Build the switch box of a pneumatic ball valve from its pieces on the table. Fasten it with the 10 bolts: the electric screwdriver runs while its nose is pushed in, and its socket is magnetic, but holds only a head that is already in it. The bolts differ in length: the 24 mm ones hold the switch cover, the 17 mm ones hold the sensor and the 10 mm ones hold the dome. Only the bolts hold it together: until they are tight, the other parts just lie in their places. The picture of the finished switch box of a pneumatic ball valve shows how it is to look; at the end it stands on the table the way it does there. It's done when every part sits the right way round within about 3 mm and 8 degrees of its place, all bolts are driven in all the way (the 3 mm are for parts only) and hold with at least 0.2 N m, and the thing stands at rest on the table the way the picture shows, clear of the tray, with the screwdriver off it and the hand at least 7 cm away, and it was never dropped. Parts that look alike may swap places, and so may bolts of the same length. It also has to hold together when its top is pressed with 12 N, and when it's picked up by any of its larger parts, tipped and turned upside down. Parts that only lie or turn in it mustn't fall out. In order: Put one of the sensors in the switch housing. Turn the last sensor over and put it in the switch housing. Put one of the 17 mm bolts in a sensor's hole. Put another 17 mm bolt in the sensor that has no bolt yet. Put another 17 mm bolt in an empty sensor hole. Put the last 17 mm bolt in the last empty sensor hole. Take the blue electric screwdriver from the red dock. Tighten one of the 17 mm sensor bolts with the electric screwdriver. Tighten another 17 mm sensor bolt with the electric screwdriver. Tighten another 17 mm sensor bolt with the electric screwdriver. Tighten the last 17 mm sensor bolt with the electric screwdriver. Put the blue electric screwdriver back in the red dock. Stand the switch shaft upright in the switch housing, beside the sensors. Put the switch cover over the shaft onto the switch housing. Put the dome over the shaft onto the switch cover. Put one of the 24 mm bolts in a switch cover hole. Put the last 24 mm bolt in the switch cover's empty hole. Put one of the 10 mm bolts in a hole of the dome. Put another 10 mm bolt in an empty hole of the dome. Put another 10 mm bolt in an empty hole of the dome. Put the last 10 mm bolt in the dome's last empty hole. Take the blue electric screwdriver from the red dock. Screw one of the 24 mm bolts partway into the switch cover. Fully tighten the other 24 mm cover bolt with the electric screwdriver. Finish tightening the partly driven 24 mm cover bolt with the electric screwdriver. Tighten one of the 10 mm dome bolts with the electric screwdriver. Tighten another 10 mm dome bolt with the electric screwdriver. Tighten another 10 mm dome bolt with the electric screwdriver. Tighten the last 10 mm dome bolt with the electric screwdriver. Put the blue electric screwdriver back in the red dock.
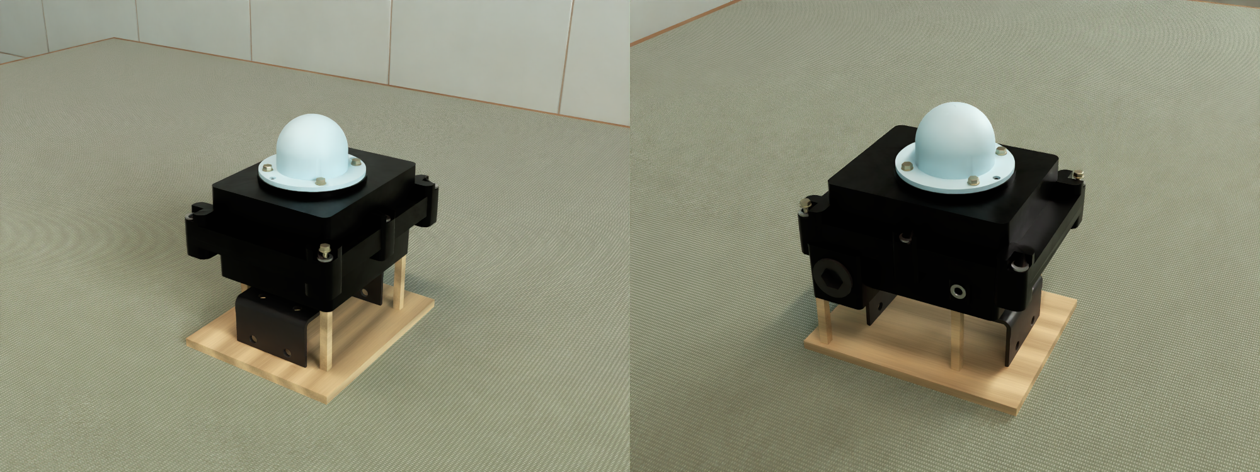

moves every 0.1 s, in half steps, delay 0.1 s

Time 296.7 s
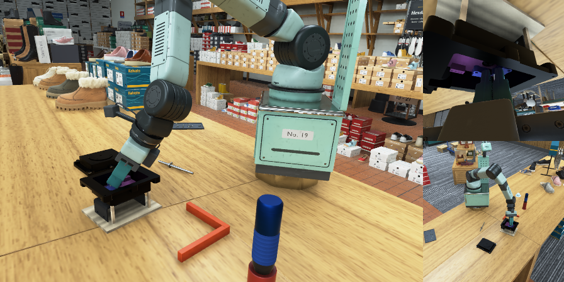C518 R449574401446583509496508400006e489454436

R500498500500502500505
hold
hold
hold
